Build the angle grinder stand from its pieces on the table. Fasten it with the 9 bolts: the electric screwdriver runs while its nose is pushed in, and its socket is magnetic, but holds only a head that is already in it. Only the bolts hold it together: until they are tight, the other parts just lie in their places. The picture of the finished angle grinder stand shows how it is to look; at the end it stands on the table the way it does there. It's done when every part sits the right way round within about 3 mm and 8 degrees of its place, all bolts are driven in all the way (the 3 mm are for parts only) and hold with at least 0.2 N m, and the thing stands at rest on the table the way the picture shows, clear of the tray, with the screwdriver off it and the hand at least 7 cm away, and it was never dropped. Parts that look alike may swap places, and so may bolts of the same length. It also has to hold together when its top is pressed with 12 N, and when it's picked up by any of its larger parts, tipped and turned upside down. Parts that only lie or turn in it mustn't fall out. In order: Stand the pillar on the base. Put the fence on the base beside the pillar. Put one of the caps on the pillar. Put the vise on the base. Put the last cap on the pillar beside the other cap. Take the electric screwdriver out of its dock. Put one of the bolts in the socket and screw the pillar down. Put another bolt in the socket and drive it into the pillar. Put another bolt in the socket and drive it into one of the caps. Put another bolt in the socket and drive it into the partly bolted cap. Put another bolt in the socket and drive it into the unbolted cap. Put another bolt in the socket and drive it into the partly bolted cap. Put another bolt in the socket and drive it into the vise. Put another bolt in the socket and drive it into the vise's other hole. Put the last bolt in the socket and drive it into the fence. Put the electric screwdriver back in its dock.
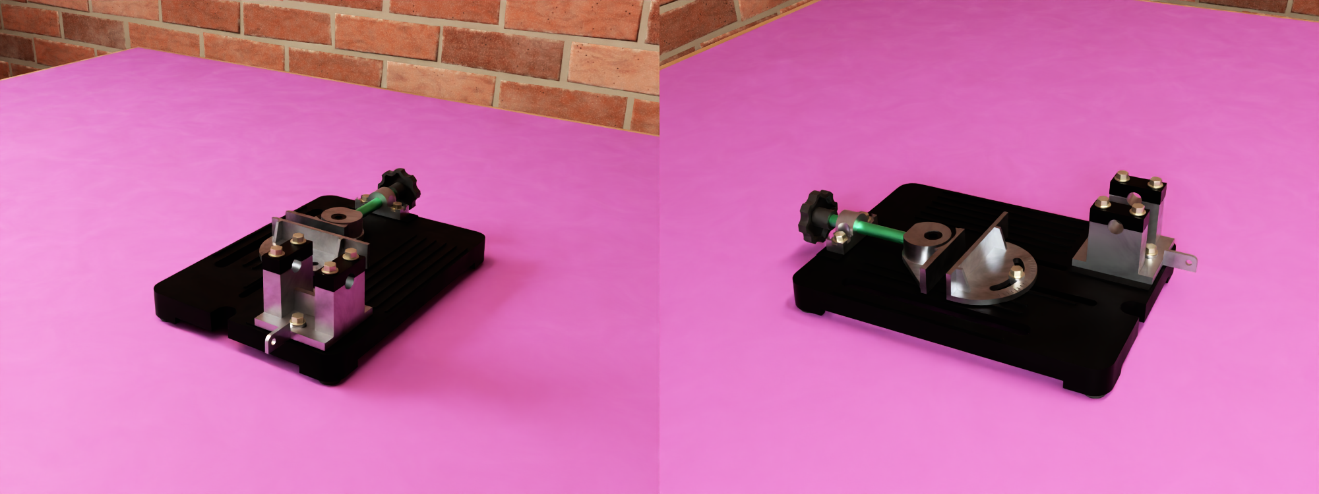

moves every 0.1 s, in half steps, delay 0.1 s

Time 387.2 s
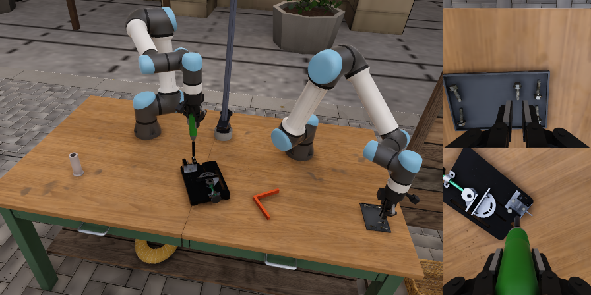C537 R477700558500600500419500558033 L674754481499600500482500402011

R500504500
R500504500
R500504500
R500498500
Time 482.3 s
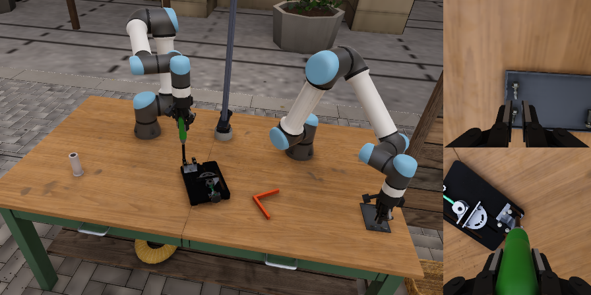C537 R466701554500600500419500558033 L667754475500600500508500600011

L497510501500494500500
R499506502 L496518500500490500500
R499508502 L497524503500490500500
L499526504500492500500
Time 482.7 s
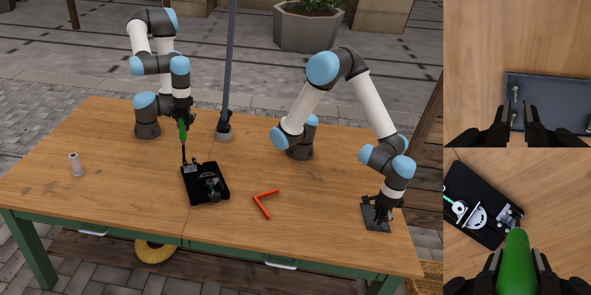C537 R466702554500600500419500558033 L667757475500600500503500600014

L499520502500494500500
L500510500
R500508500 L500506500
L500506500500502500500
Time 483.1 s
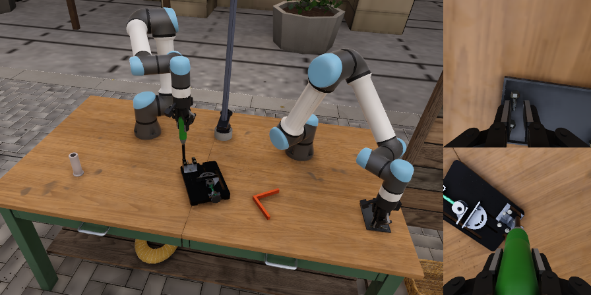C537 R466702554500600500419500558033 L667760475500600500500500600014

L499504502500504500500
L501500503500506500500
R500508500 L501498503500508500500
L501500503500508500500
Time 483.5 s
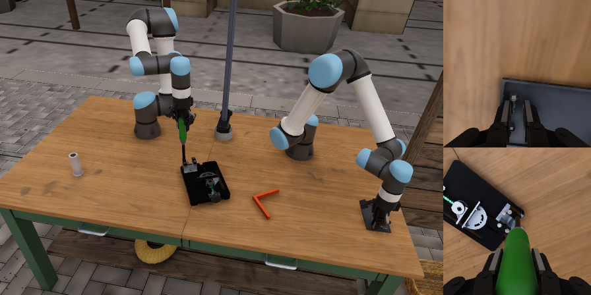C537 R466702554500600500419500558033 L667761476499600501503500600014

L500500504500508500500
L500500504500508500500
R499508502 L500500504500508500500
L500500504500508500500
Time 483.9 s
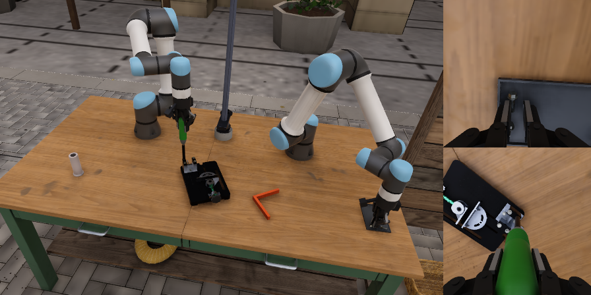C537 R466702554500600500419500558033 L667761477500600500509500600014

hold
L500502500
L501506498
R498508499 L500508500
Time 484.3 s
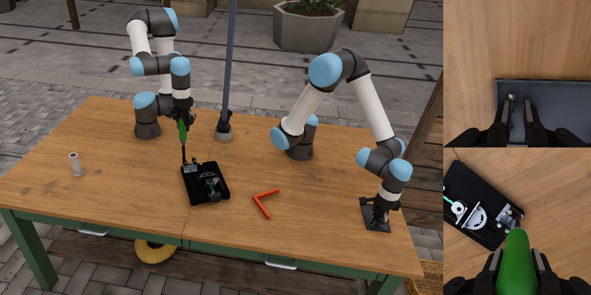C537 R466703554500600500419500558033 L667761477500600500512500599014

hold
R500508500 L500502500
L500500500500500500486
R499508502 L500500500
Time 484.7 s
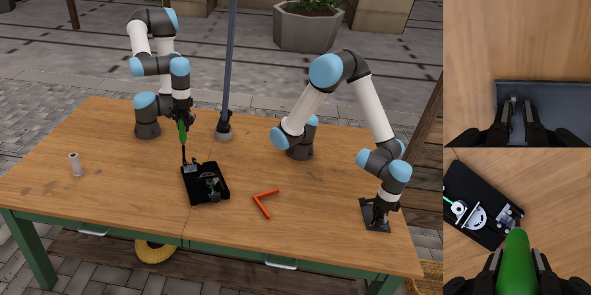C537 R466703554500600500419500558033 L667762477499600500512500599014

hold
hold
R500508500
hold
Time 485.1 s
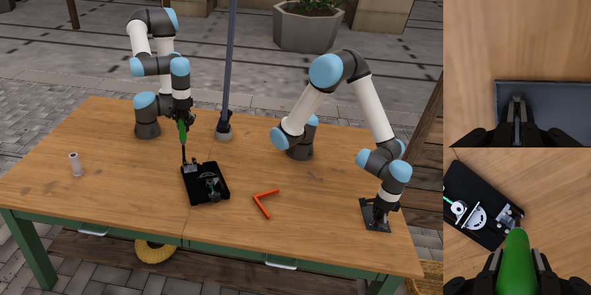C537 R466703554500600500419500558033 L667762477499600500512500599004

R500508500
hold
hold
hold
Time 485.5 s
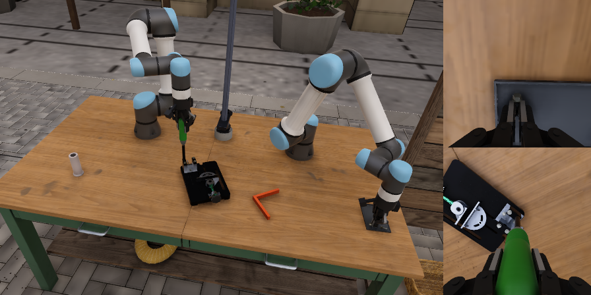C537 R466703554500600500419500558033 L667762477499600500512500599004

hold
L500498500
L500488500
L500476500
L501468498
L500466500
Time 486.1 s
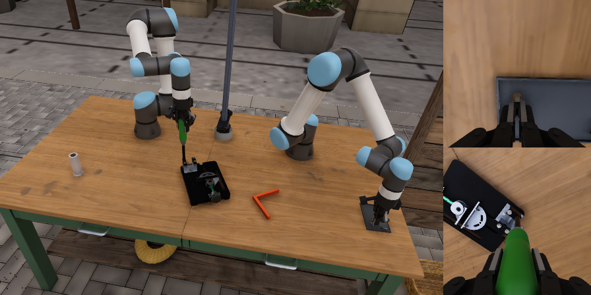C537 R466703554500600500419500558033 L667758477500600500512500599004

L500470500
L500482500
L500492500
hold
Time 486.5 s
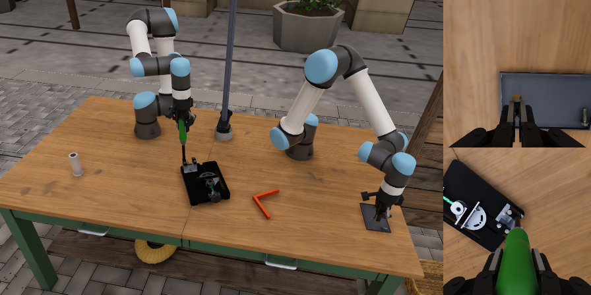C537 R466703554500600500419500558033 L667753477499600500512500599004

hold
hold
hold
hold
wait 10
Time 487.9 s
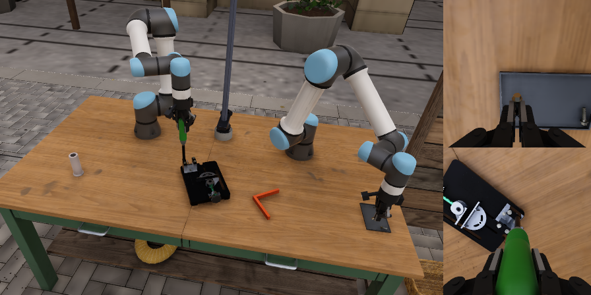C537 R466703554500600500419500558033 L667753477499600500512500599004

hold
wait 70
L497500501
R497500501 L488498504501504503500
R497490501 L474498507504506506500
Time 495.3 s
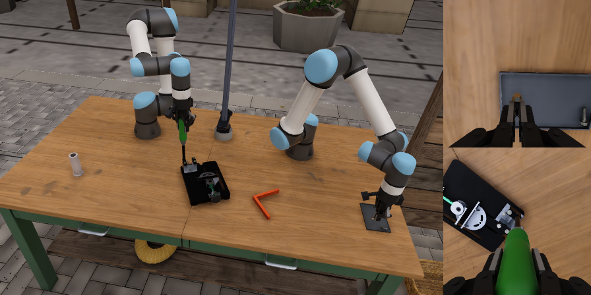C537 R466703554500600500419500558033 L666753477499600501512500599004

R500476500 L461496510507506509500
R508460497498500499500 L451494515509508514500
R531450487497500497500 L439492518510512517500
R558456478495500491500 L431490522513514520500
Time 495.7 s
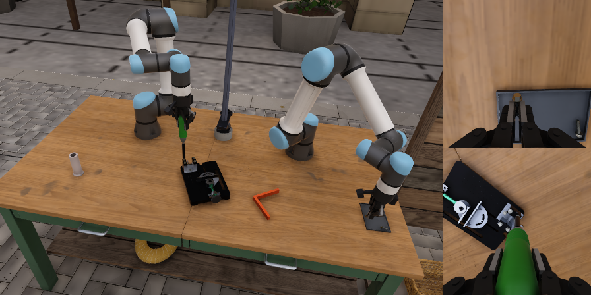C537 R467697554501600499419502558033 L657752480491599506519496598004

R580468472494500489500 L426490524514514523500
R594476469492500488500 L423490525514514525500
R599486469492500488500 L422492527514512525500
R599492469493500486500 L423490525513512527500
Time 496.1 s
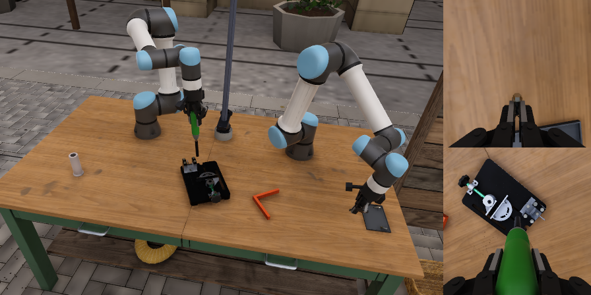C537 R485691547508600494419510558033 L641750485477596517530490595004

R596498470491500486500 L426490524512514529500
R596500470491500486500 L426488524512514529500
R598500470491500486500 L425490521510512528500
R601500469491500486500 L423492521510512528500
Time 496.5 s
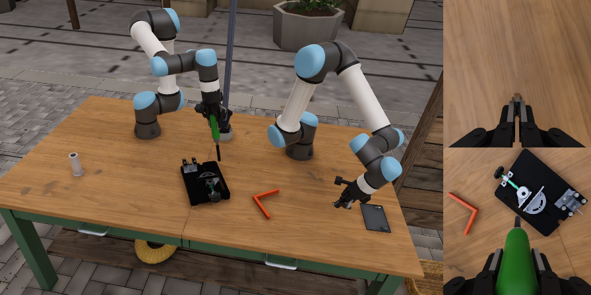C537 R504690541515598488420519557033 L627748490464589527540489591004

R601498467491500486500 L420492522510512530500
R598498464491500486500 L422488523510510530500
R598500464491500486500 L425488521508510527500
R597502463490500487500 L431490522507510525500
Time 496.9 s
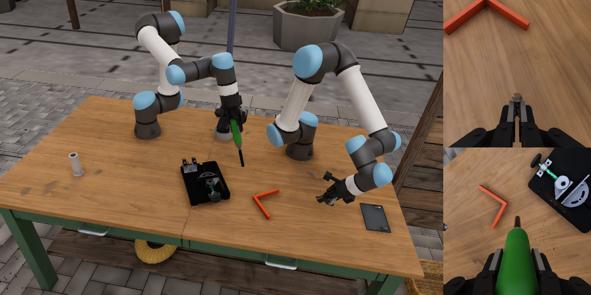C537 R528690533525595482423531556033 L608746496448577537551492586004

R597504463490500487500 L441492519506508522500
R596506465491498486500 L451494515505506519500
R594508464491498486500 L461494512504504517500
R591512467491500486500 L468494509503504514500
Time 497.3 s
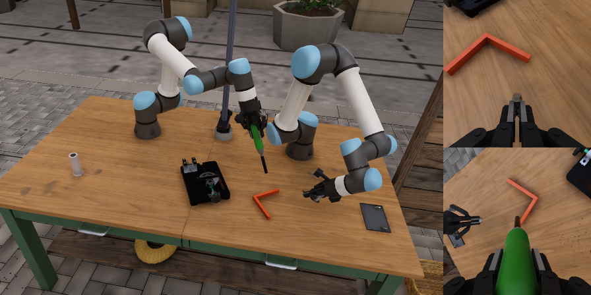C537 R549692525533591476425540553033 L596744500440567544556496582004

R578518471492500488500 L479496504
R566522475493500491500 L486500503500502504500
R544524481495500491500 L488498504500500504500
R527524487496500494500 L490498504500500504500
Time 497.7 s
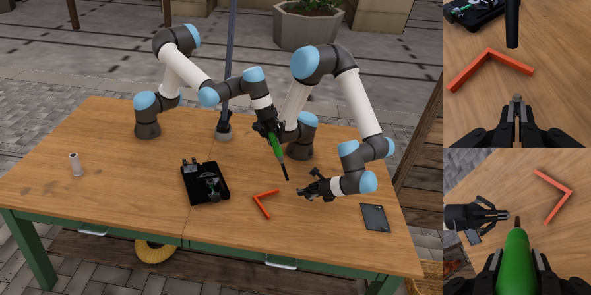C537 R565696519539588472428548551033 L591744501437563546558499581004

R513518490
R507512494 L497500501
R503504497
hold
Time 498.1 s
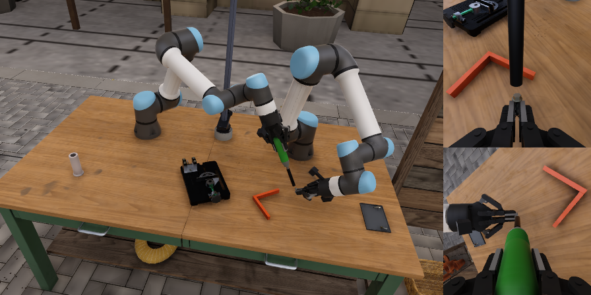C537 R568700518540587471429550550033 L590743501436562546558500581004

L500498500
hold
hold
hold
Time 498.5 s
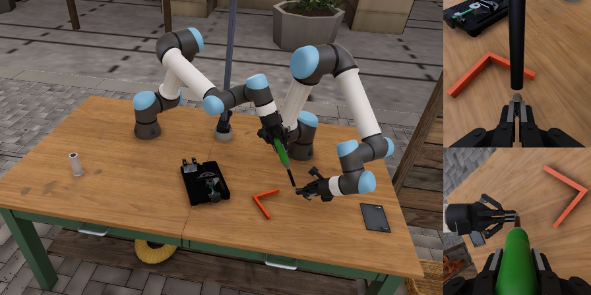C537 R568700518540587471429550550033 L590743501436562546558500581004

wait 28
L499496502
L496490505
L493488506
L494490504
L497490503
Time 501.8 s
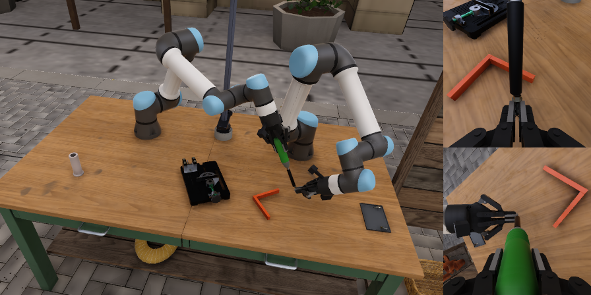C537 R568700518540587471429550550033 L589741502437562546558500581004

L496490505
L494490504
R501506498498500499500 L494490504
R501506498495492502500 L495490502
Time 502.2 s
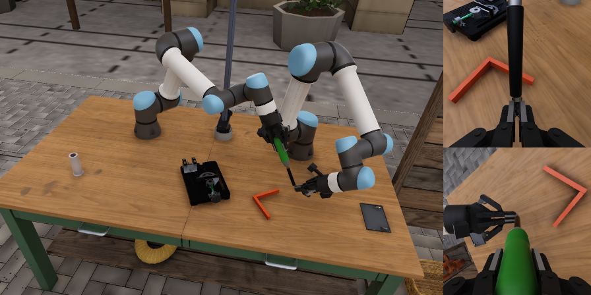C537 R568699518540587471429550550033 L589740503437563545558500581004

R500506500491482505500
R500508500489478506500
R501510498489478506500
R503508499493484506500
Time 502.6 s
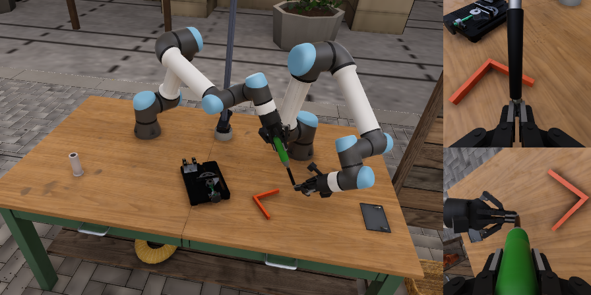C537 R567699518541586470422550537033 L588739503437563545558500581004

hold
hold
hold
hold
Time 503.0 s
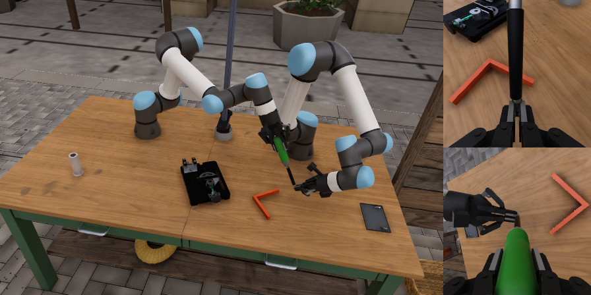C537 R567699518541586471419549533033 L588739503437563546558500581004

hold
hold
hold
hold
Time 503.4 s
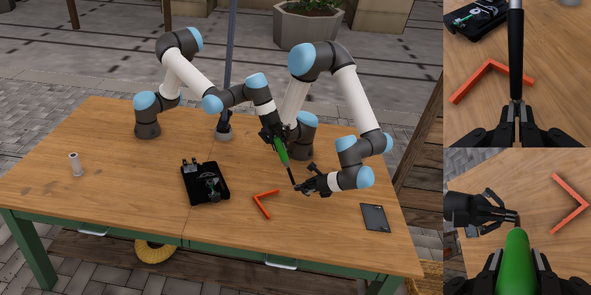C537 R567699518541587471419549533033 L588739503437563545558500581004

hold
hold
hold
hold
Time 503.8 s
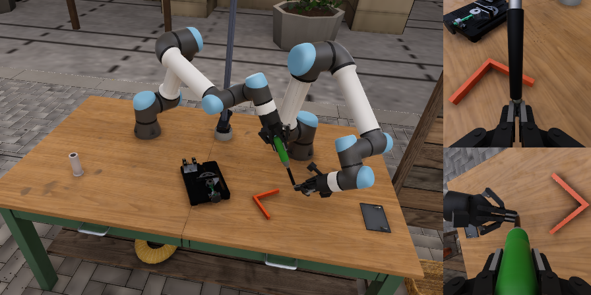C537 R567699518541587471419549533033 L588739503437563545558500581004

hold
hold
hold
hold
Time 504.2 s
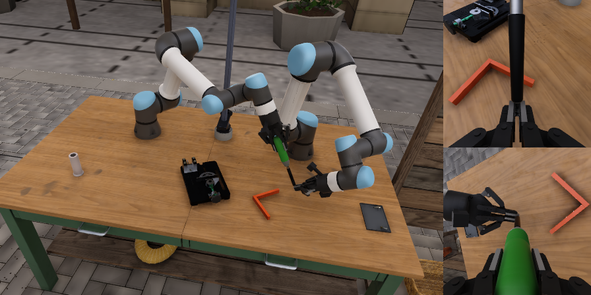C537 R568700518541586471419549533033 L588739503437563545558500581004

hold
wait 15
L501500503
L504504500
R501506498501504498500 L505506498
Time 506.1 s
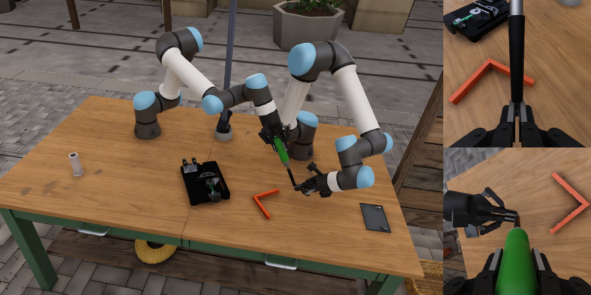C537 R568700518541586471419549533033 L589739503437562545558500581003

R498502499506514496500 L506510496
R498498499509522495500 L506512496
R498496499510524496500 L509514495
R500496500509520495500 L508512497
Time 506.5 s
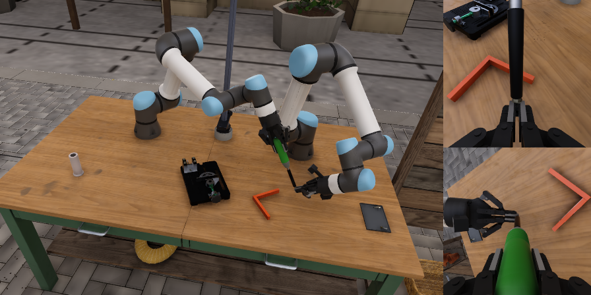C537 R567701518541587471427550546033 L590742502436562546558500581003

L503506499
hold
R498498499500500500500
hold
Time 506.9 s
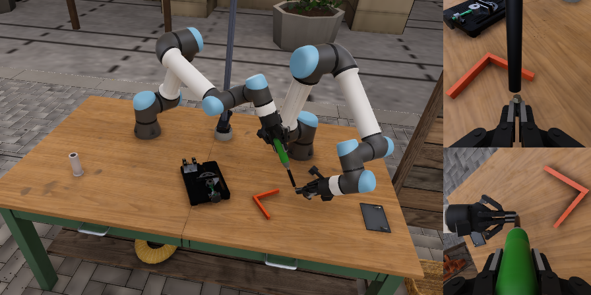C537 R568701518541586471429550550033 L590743502436562546558500581003

R500498500
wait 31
L500498500
L496496500
L495494502
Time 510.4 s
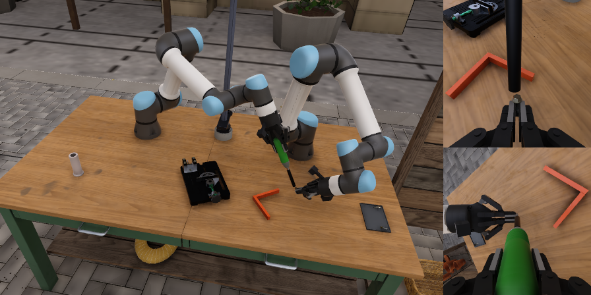C537 R568701518541586471429550550033 L590742502436562546558500581003

L497494503
L497494501
L497494501
L497492503
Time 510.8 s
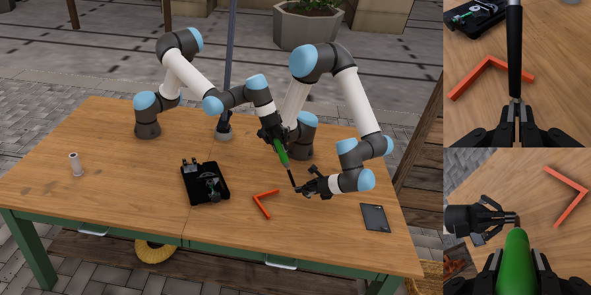C537 R568701518541586471429550550033 L589741502436562546558500581003

L497490503
R500500500 L495490502
L495490502
R502504501497496501500 L495490502
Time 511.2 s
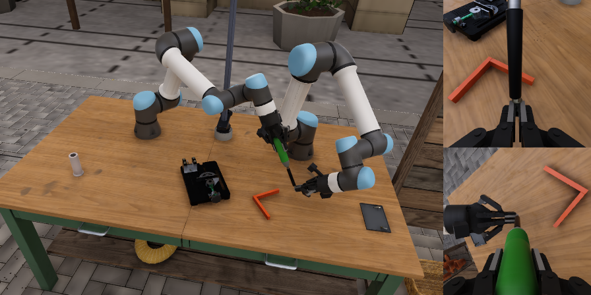C537 R567700518541586471429550550033 L589740503437563545558500581003

R503506499494486504500
R503508499491478507500
R501508498488476508500
R500504500491482507500
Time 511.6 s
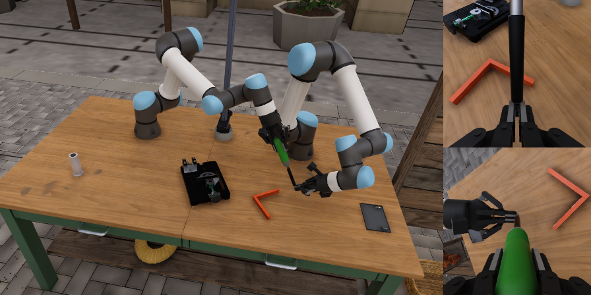C537 R568700518541586471423550539033 L588739503437563545558500581004

R501506498496492505500
R501506498
hold
R500506500499500502500
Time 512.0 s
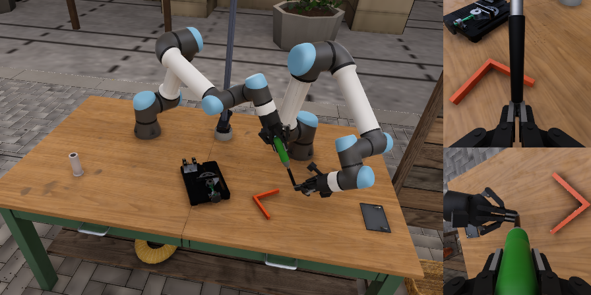C537 R568700518541586471420550533033 L588739503437563545558500581004

hold
hold
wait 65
L499498502502500501514
L499498502502500501511
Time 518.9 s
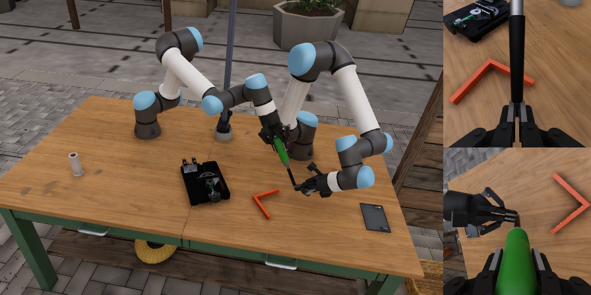C537 R567700518541586471419549533033 L588739503437563546558499581013

R501504498
hold
R500496500
hold
